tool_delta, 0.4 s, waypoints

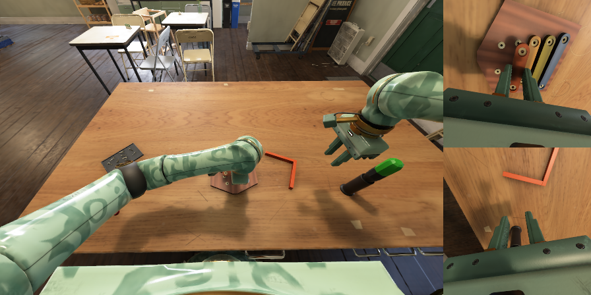R 333 369 242, 0 100 0, -5 0 100, 29. L 51 493 257, -1 96 28, -5 -28 96, 20. Base. Camera 553, 0 80 60, 100 0 0

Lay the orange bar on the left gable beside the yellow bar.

R500500500 L500499503500500500496
